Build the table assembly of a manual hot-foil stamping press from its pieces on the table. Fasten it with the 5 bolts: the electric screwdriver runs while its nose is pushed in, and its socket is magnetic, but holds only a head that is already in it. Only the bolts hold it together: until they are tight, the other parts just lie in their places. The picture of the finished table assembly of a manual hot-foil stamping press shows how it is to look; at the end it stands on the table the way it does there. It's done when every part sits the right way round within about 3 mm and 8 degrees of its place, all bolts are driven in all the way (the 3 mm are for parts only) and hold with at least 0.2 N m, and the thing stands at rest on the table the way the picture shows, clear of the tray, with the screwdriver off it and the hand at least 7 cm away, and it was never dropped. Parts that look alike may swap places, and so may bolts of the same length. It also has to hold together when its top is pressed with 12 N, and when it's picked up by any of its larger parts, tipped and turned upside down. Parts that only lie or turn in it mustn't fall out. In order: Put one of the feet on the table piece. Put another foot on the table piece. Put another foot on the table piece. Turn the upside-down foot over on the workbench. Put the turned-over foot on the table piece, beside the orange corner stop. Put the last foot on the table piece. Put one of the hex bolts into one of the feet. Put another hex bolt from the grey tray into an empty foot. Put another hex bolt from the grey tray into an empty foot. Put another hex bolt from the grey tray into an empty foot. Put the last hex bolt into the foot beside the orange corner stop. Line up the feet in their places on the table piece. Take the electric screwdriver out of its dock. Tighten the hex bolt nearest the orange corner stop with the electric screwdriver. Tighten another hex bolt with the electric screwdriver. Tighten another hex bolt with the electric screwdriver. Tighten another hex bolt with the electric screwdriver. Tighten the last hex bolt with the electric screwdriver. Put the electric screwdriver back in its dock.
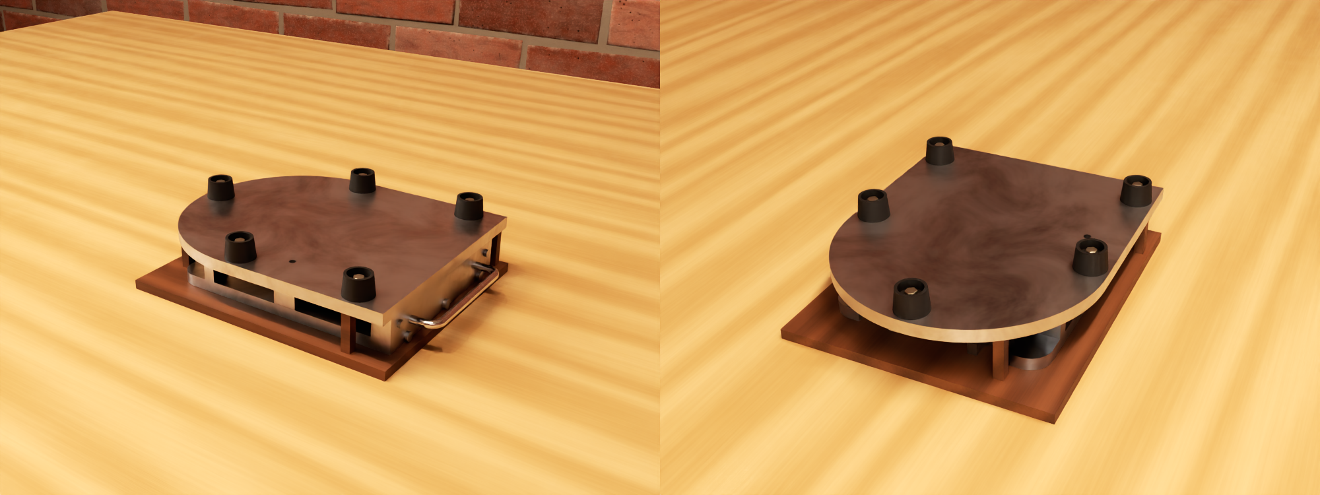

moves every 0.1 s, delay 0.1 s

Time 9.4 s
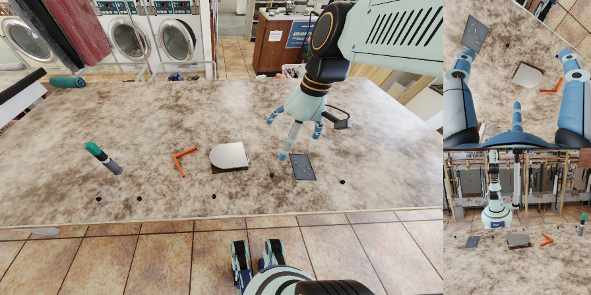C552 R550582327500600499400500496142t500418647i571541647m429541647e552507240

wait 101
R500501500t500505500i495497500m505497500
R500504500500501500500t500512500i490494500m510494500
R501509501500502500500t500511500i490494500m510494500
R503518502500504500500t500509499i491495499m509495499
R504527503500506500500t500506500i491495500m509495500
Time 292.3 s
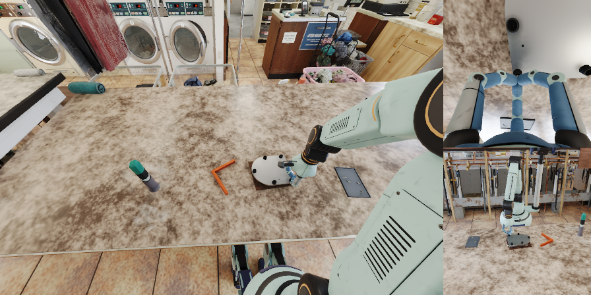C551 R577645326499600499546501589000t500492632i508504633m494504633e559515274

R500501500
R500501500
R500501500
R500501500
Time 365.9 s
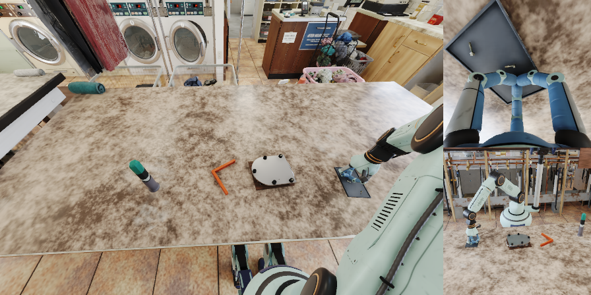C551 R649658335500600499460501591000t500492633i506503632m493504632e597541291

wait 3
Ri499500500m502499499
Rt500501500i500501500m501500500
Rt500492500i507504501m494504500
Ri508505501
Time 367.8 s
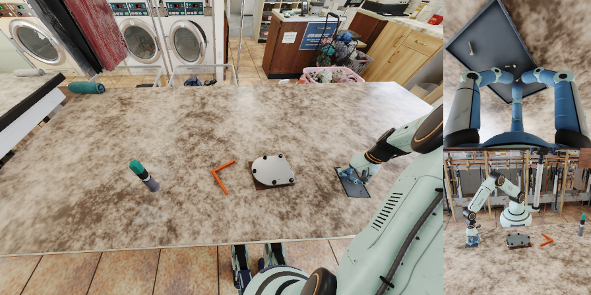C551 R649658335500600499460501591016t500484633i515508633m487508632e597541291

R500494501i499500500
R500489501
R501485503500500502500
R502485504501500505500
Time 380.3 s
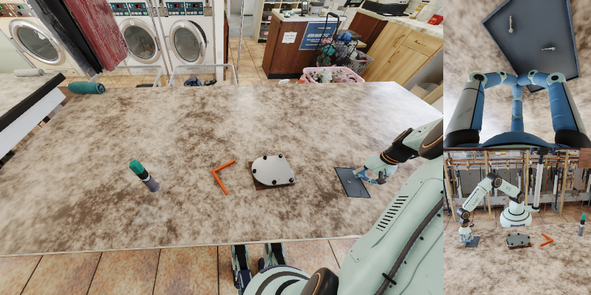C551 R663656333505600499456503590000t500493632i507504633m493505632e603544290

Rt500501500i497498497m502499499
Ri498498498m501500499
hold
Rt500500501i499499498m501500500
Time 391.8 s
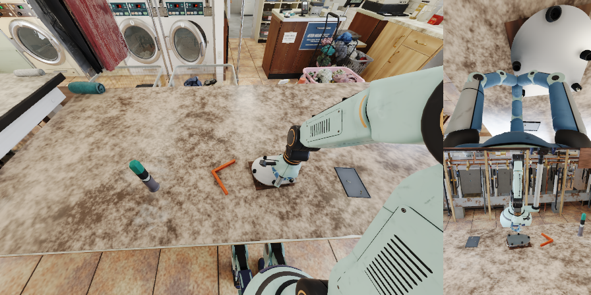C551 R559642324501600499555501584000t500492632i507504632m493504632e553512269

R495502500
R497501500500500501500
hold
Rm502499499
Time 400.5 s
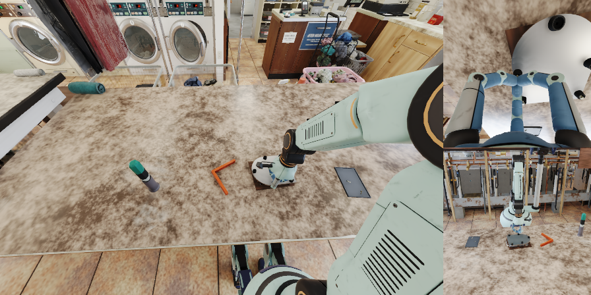C551 R557645323500600499555501584000t500493632i506504632m493504632e553513271

hold
R499501500
hold
R500501500
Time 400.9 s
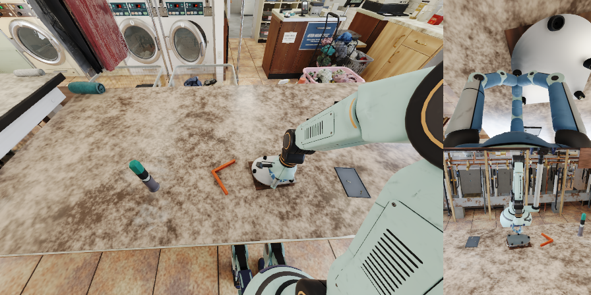C551 R557645323500600499555501584000t500493632i506504632m493504632e553513271

hold
R500501500
R500501500
Ri499499500
R500500500
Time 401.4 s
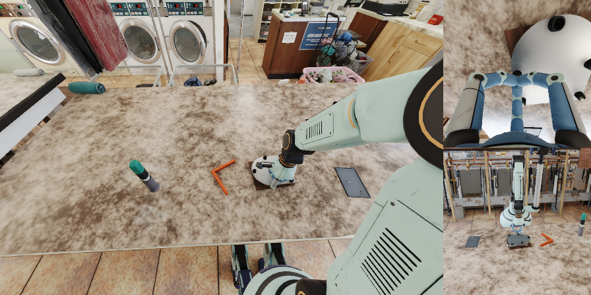C551 R557645323500600499555501584000t500493632i505504631m494504632e553514272

hold
hold
hold
hold
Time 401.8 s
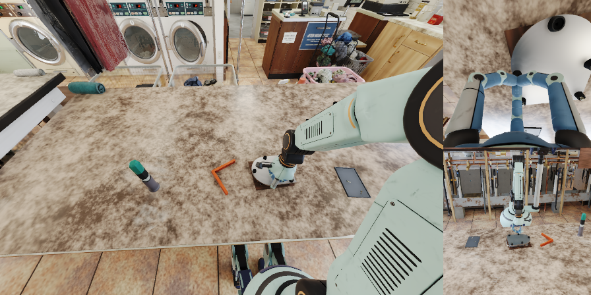C551 R557645323500600499555501584000t500493632i505503631m494503632e553513272

hold
hold
hold
hold
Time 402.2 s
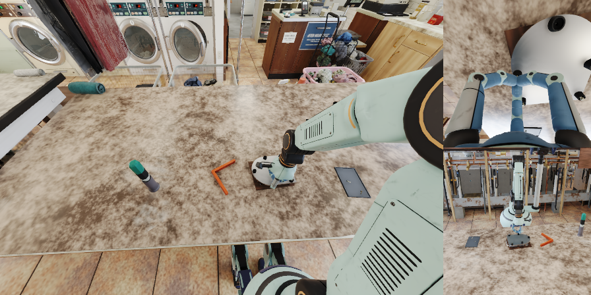C551 R557645323500600499555501584000t500492632i505503631m494503632e553513272

hold
hold
R500501500
hold
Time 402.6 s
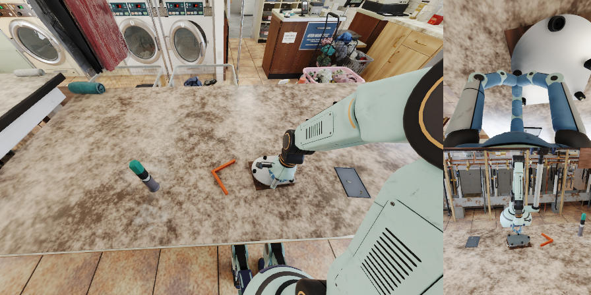C551 R557645323500600499555501584000t500493632i505503632m494503632e553514272

R500500500
hold
hold
hold
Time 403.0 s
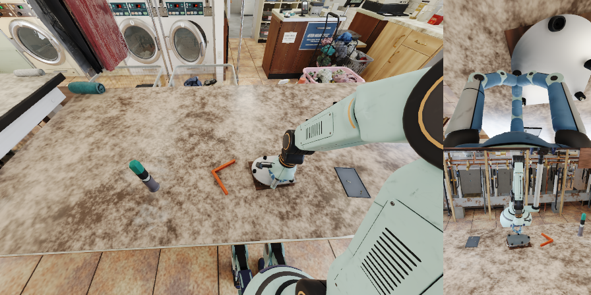C551 R557645323500600499555501584000t500493632i505503632m494503632e553514272

hold
hold
hold
hold
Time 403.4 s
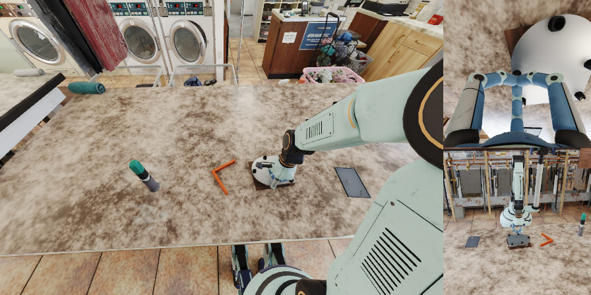C551 R557645323500600499555501584000t500493632i505503632m494503632e553514272

R500499500
R500497500
hold
R500499499
hold
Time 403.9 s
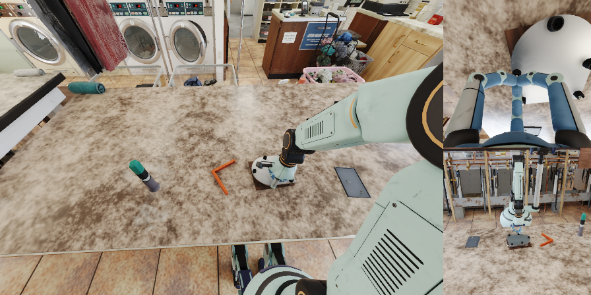C551 R557645323500600499555501584000t500493632i505503632m494503632e553513271

hold
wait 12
R500501500
hold
R500501501
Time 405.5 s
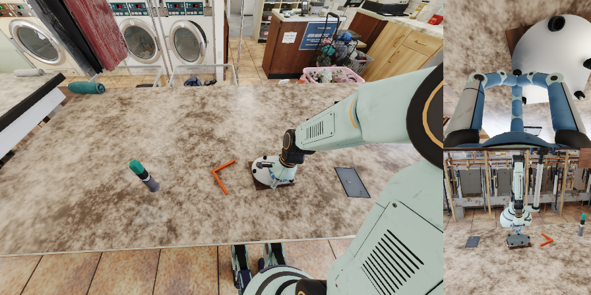C551 R557645323500600498555501584000t500493632i505503632m494503632e553513271

hold
hold
R499501500
hold
R500501500
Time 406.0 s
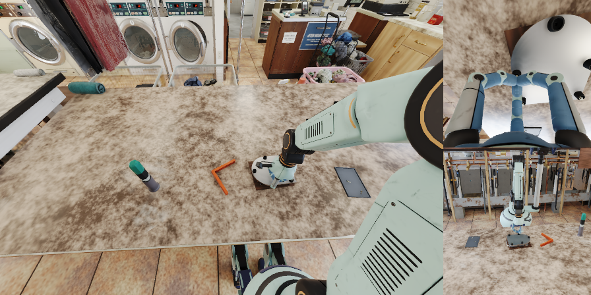C551 R557645323500600499555501584000t500493632i505503632m494503632e553513271

hold
R500501499
R500500500
hold
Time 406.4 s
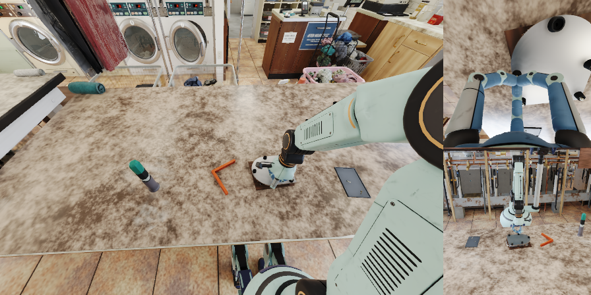C551 R557645323500600498555501584000t500492632i505503631m494503631e553513271

hold
hold
hold
hold
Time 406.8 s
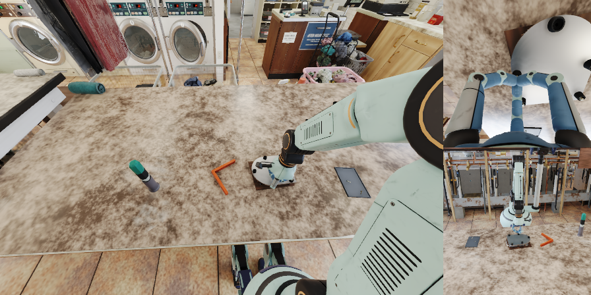C551 R557645323500600499555501584000t500492632i505503632m494503632e553513271

hold
R500499500
R500498500
R500498500
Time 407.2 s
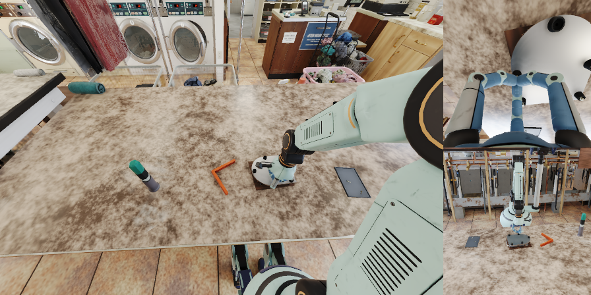C551 R557645323500600499555501584000t500493632i505503632m494503632e553513271

hold
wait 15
R500501500
hold
R499501500
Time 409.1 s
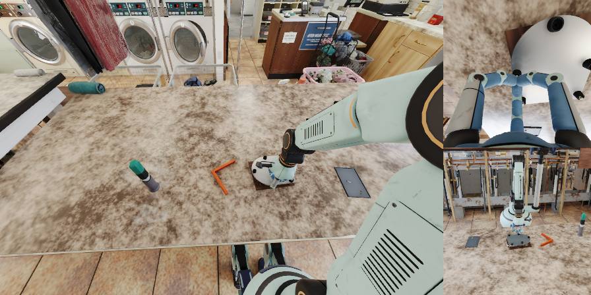C551 R557645323500600499555501584000t500493632i505503632m494503632e553513271

R499501500
hold
R500501500
hold
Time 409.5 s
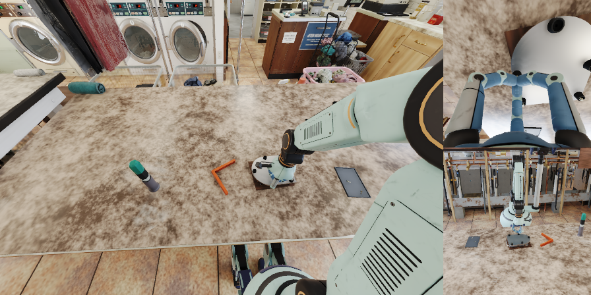C551 R557645323500600499555501584000t500493632i505503632m494503632e553513271

R501501500
R500500500
R500500500
hold
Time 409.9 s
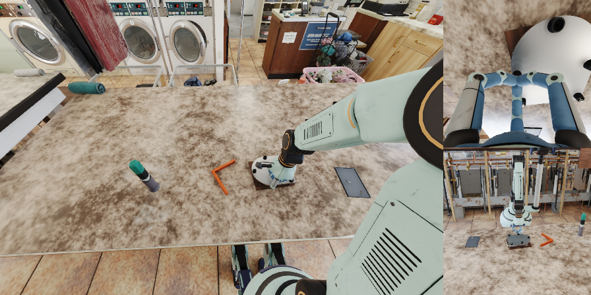C551 R557645323500600499555501584000t500492632i505503632m494503631e553513271

hold
hold
hold
R500500500
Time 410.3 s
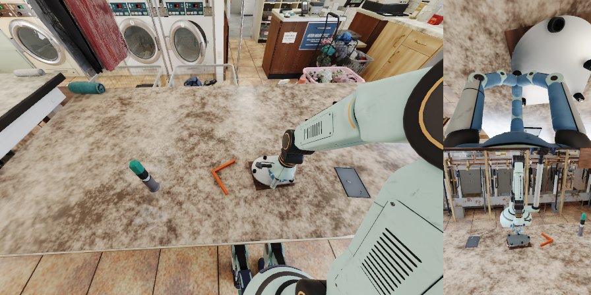C551 R557645323500600499555501584000t500492632i505503632m494503631e553513271

R500499500
R500498500
R500498500
hold
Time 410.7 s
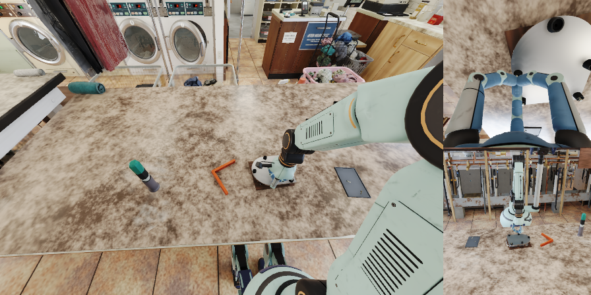C551 R557645323500600499555501584000t500492632i505503632m494503632e553513271

hold
hold
hold
hold
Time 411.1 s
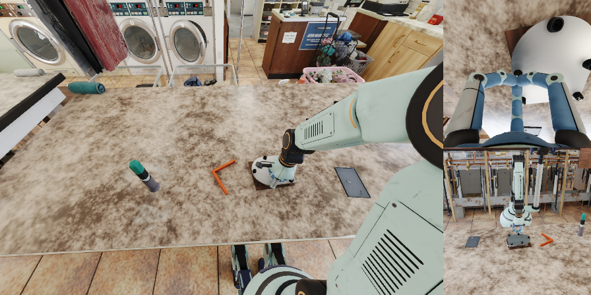C551 R557645323500600499555501584000t500492632i505503632m494503632e553513271

hold
hold
hold
hold
